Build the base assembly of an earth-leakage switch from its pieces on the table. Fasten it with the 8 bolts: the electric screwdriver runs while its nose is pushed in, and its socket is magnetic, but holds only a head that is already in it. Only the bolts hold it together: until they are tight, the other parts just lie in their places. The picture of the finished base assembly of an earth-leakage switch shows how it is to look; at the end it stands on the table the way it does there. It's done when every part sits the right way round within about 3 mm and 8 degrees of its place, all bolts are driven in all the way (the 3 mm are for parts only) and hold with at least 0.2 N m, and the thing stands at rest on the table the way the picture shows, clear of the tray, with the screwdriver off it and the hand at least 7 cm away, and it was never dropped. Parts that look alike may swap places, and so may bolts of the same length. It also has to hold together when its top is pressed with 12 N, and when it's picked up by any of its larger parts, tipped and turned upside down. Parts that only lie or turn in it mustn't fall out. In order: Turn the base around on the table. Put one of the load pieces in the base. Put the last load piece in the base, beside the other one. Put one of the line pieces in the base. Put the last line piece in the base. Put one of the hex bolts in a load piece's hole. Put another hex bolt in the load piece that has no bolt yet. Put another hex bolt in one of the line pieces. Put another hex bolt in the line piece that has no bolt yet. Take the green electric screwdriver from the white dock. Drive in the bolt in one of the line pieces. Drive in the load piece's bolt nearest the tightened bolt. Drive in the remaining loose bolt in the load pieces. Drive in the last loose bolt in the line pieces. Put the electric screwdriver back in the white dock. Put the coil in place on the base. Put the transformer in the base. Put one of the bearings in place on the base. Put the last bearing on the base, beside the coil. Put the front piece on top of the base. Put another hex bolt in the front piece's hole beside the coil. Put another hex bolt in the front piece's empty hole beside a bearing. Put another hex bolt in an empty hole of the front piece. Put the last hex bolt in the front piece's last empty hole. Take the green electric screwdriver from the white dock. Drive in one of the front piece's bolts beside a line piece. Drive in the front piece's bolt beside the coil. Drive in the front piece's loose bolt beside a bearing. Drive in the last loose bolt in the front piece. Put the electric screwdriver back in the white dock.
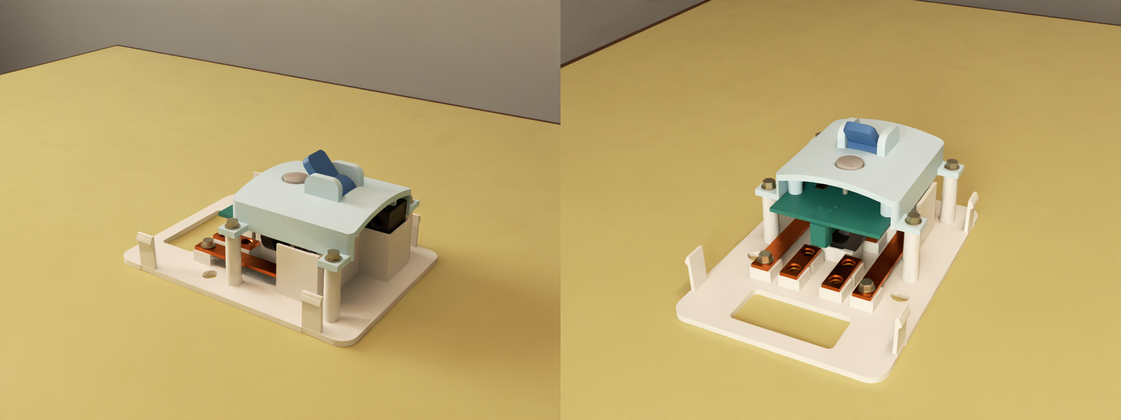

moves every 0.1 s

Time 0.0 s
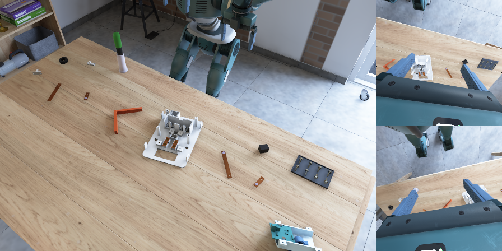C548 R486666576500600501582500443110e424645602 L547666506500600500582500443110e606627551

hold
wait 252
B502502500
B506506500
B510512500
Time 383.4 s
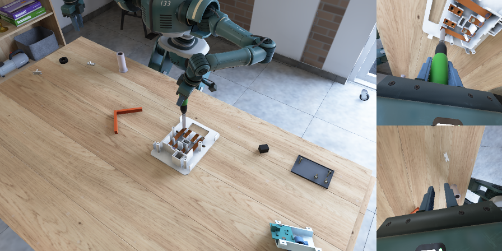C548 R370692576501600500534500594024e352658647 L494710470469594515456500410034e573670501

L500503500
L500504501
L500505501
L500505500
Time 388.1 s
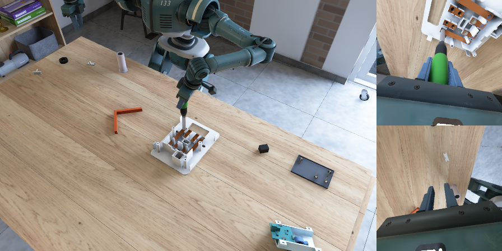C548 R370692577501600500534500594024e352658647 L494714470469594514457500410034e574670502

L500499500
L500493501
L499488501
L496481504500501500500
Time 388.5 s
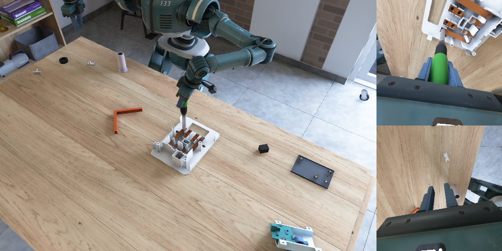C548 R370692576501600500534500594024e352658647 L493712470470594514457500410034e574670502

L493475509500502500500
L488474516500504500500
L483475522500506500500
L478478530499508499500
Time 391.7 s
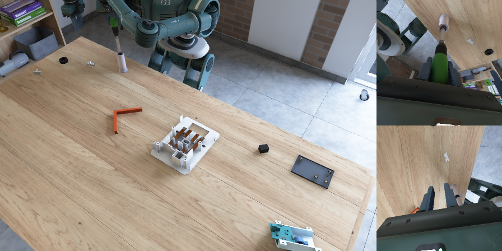C548 R370692576501600500534500594024e352657647 L411688582497594535400500491034e460658509

hold
L500499500500501500500
hold
hold
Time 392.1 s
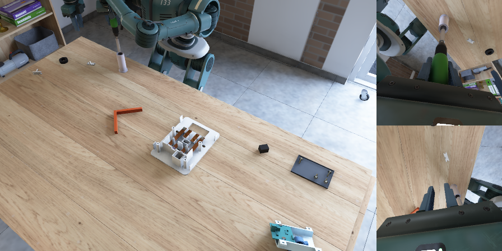C548 R370692576501600500534500594024e352657647 L411688582497594535400500492034e460658509

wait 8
L500500499
L501502499
L501503499500499500500
L501504499
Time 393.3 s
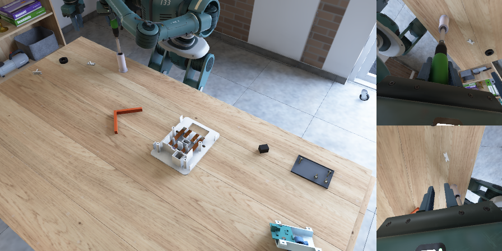C548 R370692576501600500534500594024e352657647 L411690581497594535400500491034e460658508

L500504499
L500505499
L500505499
L500504500
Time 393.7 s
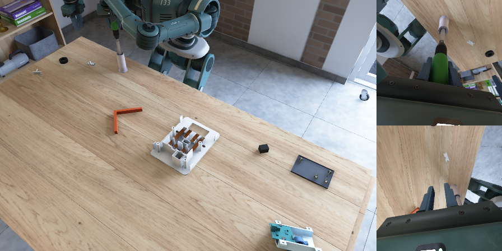C548 R370692576501600500534500594024e352657647 L411692581497594535400500491034e461659508

L500504500
L500504500
L500503500
L500502500
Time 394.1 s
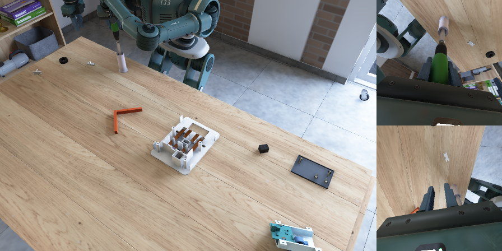C548 R370692576501600500534500594024e352657647 L411694581497594535400500491034e461660508

hold
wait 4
L500500500
L500503499
L500509499
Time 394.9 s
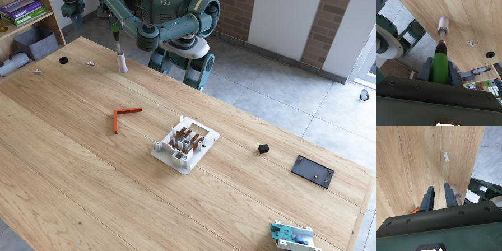C548 R370692576501600500534500594024e352657647 L411695581497594535400500491034e461661507

L500516500
L500522500
L500525500
L500526500
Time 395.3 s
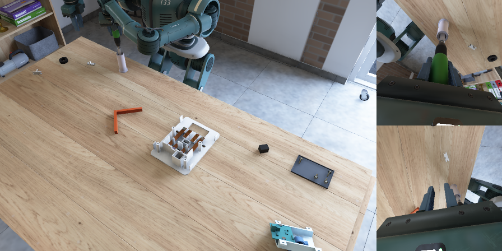C548 R370692576501600500534500594024e352657647 L411703581497594535400500491034e461665507

L501524500e501516499
L501520500
L500515500
L500511500
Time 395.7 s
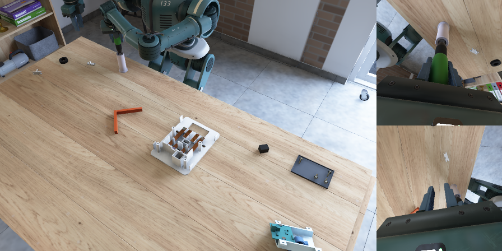C548 R370692576501600500534500594024e352658647 L411712581497594535400500491034e462671506

L500509500
L500507500
L500505500
L500503500
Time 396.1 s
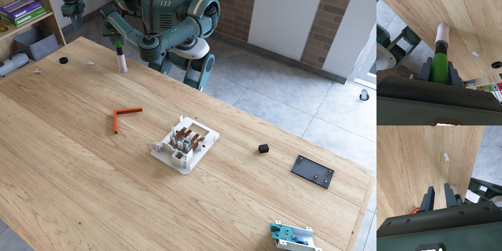C548 R370692576501600500534500594024e352658647 L411716581497594535400500491034e462673506

L500501500
hold
hold
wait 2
L500500500500500501514
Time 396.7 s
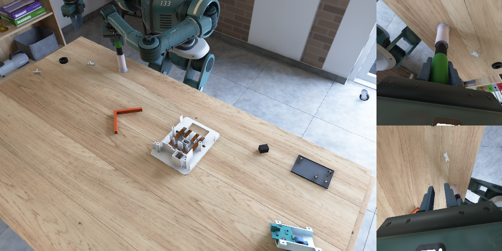C548 R370692576501600500534500594024e352658647 L411717581497594535400500491034e462673506

L500500500500500501513
hold
hold
L500499499
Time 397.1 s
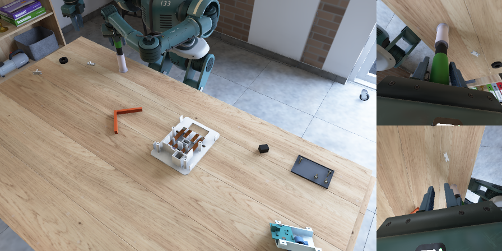C548 R370692576501600500534500594024e352658647 L411717581496594535400499491047e462673506

L500497499
L500493500
L500487500
L500480500
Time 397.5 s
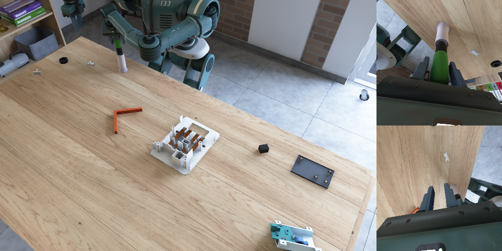C548 R370692576501600500534500594024e352658647 L411714581496594535400499491047e462671506

L500471500
L500465500
L500462501
L500465501
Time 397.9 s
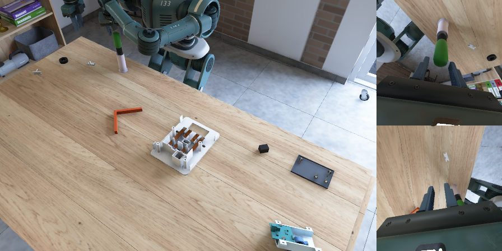C548 R370692576501600500534500594024e352658647 L411700581496594535400499491047e461664507

L500474500
L500484500
L500493500
hold
